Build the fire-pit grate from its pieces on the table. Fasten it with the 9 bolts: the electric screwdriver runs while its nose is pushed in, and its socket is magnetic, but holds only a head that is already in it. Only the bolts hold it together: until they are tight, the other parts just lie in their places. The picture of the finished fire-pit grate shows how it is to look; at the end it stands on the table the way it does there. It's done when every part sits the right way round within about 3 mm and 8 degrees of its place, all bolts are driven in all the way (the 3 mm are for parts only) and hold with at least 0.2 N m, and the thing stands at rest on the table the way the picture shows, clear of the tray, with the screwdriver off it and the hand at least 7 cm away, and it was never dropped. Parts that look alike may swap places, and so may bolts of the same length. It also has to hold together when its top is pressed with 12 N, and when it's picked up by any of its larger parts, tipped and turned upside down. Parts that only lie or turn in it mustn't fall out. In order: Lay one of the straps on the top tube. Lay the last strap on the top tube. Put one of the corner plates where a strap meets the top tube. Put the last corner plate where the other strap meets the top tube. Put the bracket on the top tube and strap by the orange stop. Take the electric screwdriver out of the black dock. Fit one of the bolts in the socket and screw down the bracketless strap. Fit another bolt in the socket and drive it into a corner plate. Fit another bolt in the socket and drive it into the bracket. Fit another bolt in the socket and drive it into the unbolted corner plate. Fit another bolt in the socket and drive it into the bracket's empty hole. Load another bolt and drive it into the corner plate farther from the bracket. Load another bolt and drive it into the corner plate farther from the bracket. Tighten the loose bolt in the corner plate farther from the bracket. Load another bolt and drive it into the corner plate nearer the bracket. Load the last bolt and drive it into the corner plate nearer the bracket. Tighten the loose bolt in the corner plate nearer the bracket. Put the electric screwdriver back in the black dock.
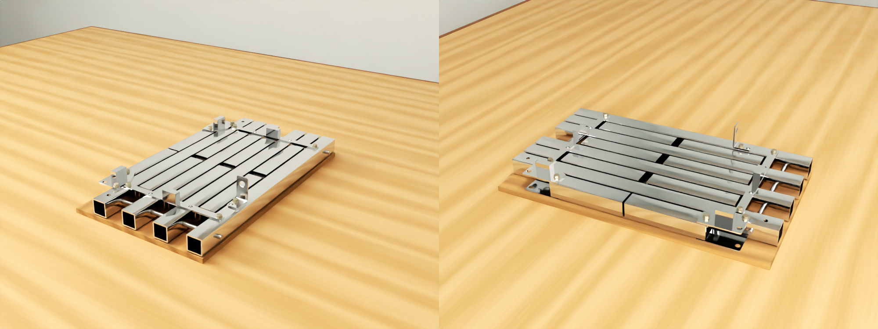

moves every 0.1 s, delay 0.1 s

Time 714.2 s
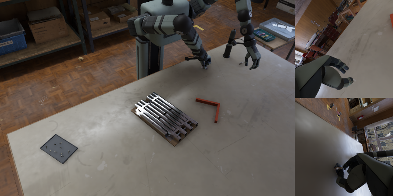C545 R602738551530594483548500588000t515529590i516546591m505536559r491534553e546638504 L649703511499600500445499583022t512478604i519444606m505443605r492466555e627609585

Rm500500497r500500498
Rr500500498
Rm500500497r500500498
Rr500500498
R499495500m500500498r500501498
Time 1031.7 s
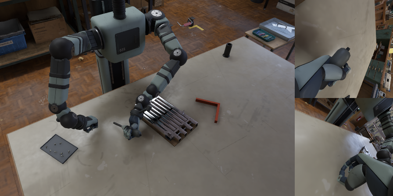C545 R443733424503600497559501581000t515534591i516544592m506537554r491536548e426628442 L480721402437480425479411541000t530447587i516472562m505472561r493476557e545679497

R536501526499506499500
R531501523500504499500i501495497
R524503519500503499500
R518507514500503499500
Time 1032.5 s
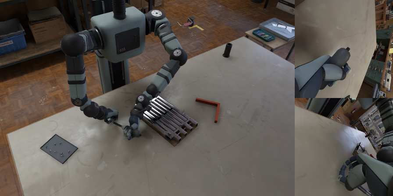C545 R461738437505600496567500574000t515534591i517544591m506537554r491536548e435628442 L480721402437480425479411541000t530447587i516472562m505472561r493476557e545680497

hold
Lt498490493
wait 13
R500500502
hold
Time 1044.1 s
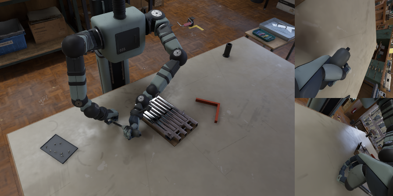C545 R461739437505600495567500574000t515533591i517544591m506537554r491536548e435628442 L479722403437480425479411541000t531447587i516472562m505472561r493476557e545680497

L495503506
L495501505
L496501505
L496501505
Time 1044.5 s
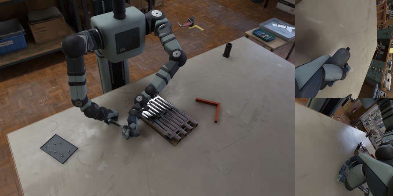C545 R461739437505600495567500574000t516533591i517544591m506537554r491536548e435628442 L477723404437480425479411541000t531447587i516472562m505472561r493476557e545681497

L495501506
L493501507
L493501508
L493500508
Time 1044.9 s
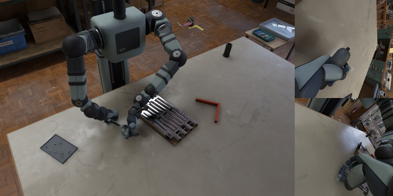C545 R461739437505600495567500574000t517533590i517544591m506537554r491536548e435628442 L476723406437480425479411541000t531447587i516472562m505472561r493476557e545681497

R501500500 L494499507r499489485
R502501499 L495499505
hold
L496501504
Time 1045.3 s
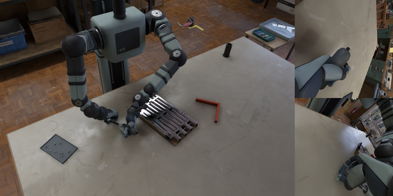C545 R460739438505600495567500574000t517534590i517544591m506537554r491536548e435628442 L475723407437480425479411541000t531447587i516472562m505472561r493476557e545681497

L496503504
L496504504
L496504504t497490494
Rt498504499
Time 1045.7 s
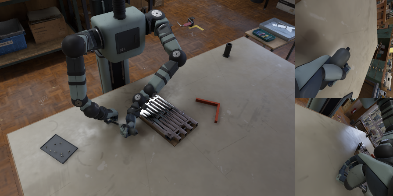C545 R460739438505600495567500574000t517534590i517544591m506537554r491536548e435628442 L475724407437480425479411541000t531447587i516472562m505473561r493476557e545681497

L497503503
L499502501
Rt499503499i500496498 L502500499
Rt500501499i500499499 L505499497
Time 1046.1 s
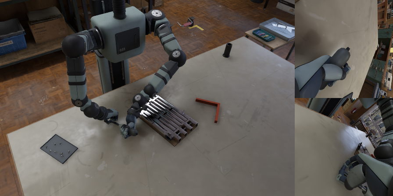C545 R461739437505600495567500574000t517534590i517544591m506537554r491536548e435628442 L476724406436480425480411541000t530447587i516472562m505473561r493476557e544681497

Rt500499500i501500500 L506498495
Ri500501500 L509496492
Rt501499500i500501500 L512493490
Rt501498500i500502500 L513492490
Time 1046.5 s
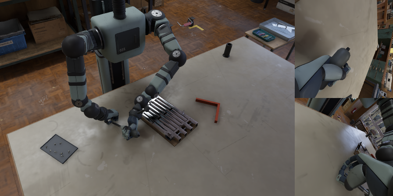C545 R461739437505600495567500574000t517533590i517544591m506537554r491536548e435628442 L479723402437480425480411541000t530447587i516472562m505473561r493476557e545681497

Rt501496500i500504501 L512492491
Ri500504501 L508494495t498490493
Rt500496500i500504501
hold
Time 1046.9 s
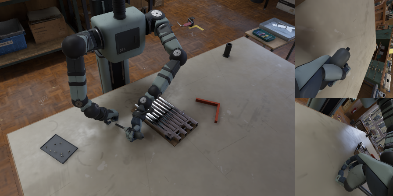C545 R461739437505600495567500574000t518530590i517547591m506537554r491536548e435628442 L482721399437480425479411541000t530447586i516472562m505473561r493476557e545679497

Ri499503501 L500499502
Rt500500501
Rt500501500
hold
Ri500501501
Rt500501500
Ri500501502
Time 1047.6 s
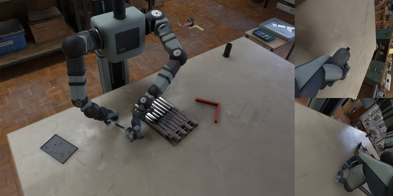C545 R461739437505600495567500574000t518530590i516548591m506537554r491536548e435628442 L482721400437480425479411541000t530447586i516472562m505473561r493476557e545679497

hold
Rt500501500i500501502 Li502491483
hold
hold
Ri500501501
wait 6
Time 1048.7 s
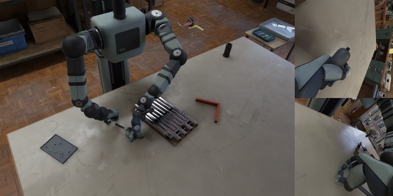C545 R461739437505600495567500574000t518531590i517548591m506537554r491536548e435628442 L482721400437480425479411541000t530447586i516472562m505473561r493476557e545679497

hold
hold
hold
Ri500500501
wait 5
Li501491483
Ri500501501
Lt499490494
hold
Li502491483
hold
hold
hold
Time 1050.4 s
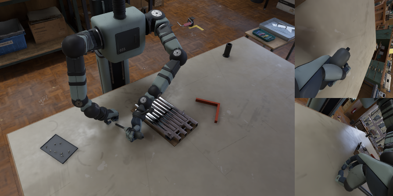C545 R461739437505600495567500574000t518531590i517548591m506537554r491536548e435628442 L482721400437480425479411541000t531447587i516472562m505473561r493476557e545679497

hold
hold
Lt498490493
hold
Lr500489486
Lt497490494
Ri500501500
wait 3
Lr499489486
Ri500500501
hold
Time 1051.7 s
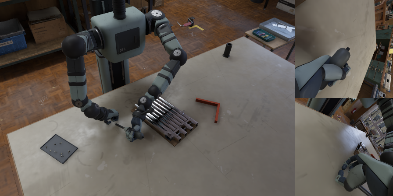C545 R461739437505600495567500574000t518531590i517548591m506537554r491536548e435628442 L482721400437480425479411541000t530447587i516472562m505473561r493476557e545679497

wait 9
Ri500500501
hold
hold
hold
hold
hold
Lt498490493r499489485
hold
hold
hold
hold
hold
hold
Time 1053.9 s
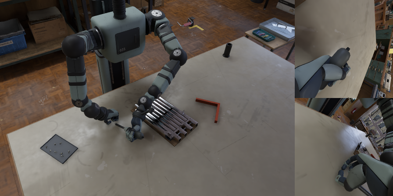C545 R461739437505600495567500574000t518531590i517548591m506537554r491536548e435628442 L482721400437480425479411541000t530447586i516472562m505473561r493476557e545679497

hold
hold
Lm500491485
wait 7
Ri499501500
hold
hold
Ri500501501
hold
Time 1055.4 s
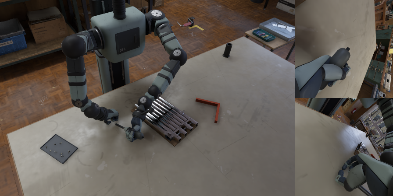C545 R461739437505600495567500574000t518531590i516548591m506537554r491536548e435628442 L482721400437480425479411541000t530447586i516472562m504473562r493476557e545679497

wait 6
Ri501500501 Lm501491484
hold
hold
Ri500500501
hold
hold
hold
hold
hold
Li502491483
Ri499501501
hold
Lm500491484
hold
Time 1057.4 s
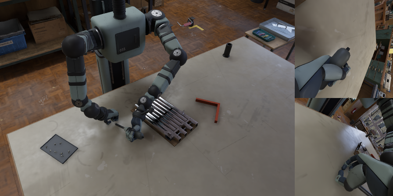C545 R461739437505600495567500574000t518531590i516547591m506537554r491536548e435628442 L482721400437480425479411541000t530447586i516472562m505473561r493476557e545679497

hold
Ri500501501
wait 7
Ri501502501
hold
hold
Ri500501501
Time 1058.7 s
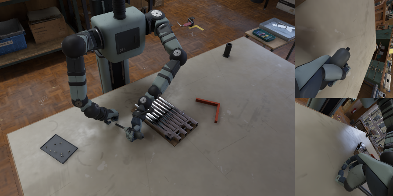C545 R461739437505600495567500574000t518531590i517548591m506537554r491536548e435628442 L482721400437480425479411541000t530447586i516472562m505473561r493476557e545679497

hold
hold
hold
hold
hold
hold
Ri499501501
hold
hold
hold
hold
hold
Ri500501502
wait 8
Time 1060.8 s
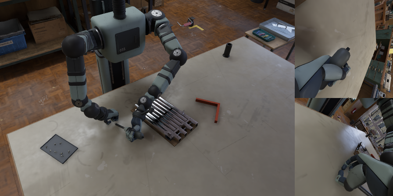C545 R461739437505600495567500574000t518531590i517548591m506537554r491536548e435628442 L482721400437480425479411541000t530447586i516472562m505473561r493476557e545680497

hold
hold
hold
Ri500502501
hold
hold
hold
hold
Lr498489486
Ri500501501
hold
Li502492482
Lr499489486
hold
Lr500489486
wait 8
Li502491483
hold
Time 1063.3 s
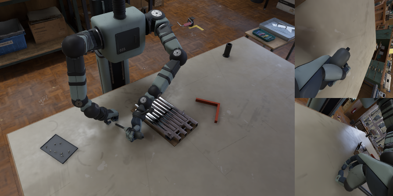C545 R461739437505600495567500574000t518531590i517548591m506537554r491536548e435628442 L482721400437480425479411541000t530447586i516472562m505473561r493476557e545679497

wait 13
Ri499501501
hold
Lr499489485
Ri500501501
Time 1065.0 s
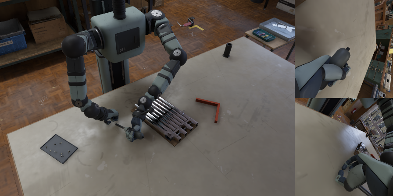C545 R461739437505600495567500574000t518531590i516548591m506537554r491536548e435628442 L482721400437480425479411541000t530447586i516472562m505473561r493476557e545679497

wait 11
Ri501501501
hold
hold
hold
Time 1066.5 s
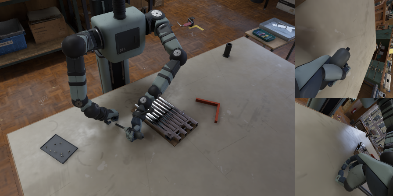C545 R461739437505600495567500574000t518531590i517548591m506537554r491536548e435628442 L483721400437480425479411541000t530447586i516472562m505473561r493476557e545679497

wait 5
Ri499501501
hold
hold
hold
